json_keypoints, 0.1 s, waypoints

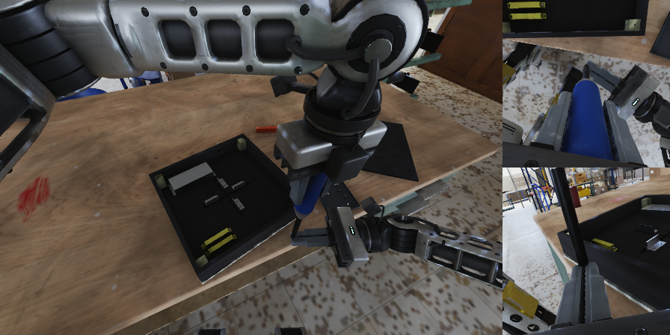R 300 -99 837, 0 99 -11, 100 0 0, 2. L 301 -90 1007, 0 1 -100, 34 -94 -1, 31. Base. Head -1 48. Camera 119 -1 1266, 67 -1 -75, -1 -100 0
{"right": {"points": [299.9, -218.3, 850.7, 289.4, -99.0, 837.4, 311.4, -99.1, 837.4]}, "left": {"points": [301.0, -90.8, 1127.2, 309.6, -114.3, 1007.1, 292.2, -65.9, 1007.4]}, "base": [0.0, 0.0, 0.000], "head": [-0.014, 0.842]}

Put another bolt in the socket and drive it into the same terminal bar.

{"right": {"points": [301.0, -217.7, 852.2, 290.7, -98.4, 839.1, 310.7, -98.4, 839.1]}, "left": {"points": [301.4, -90.0, 1128.4, 304.4, -99.3, 1008.3, 297.5, -80.0, 1008.4]}, "head": [-0.027, 0.843]}
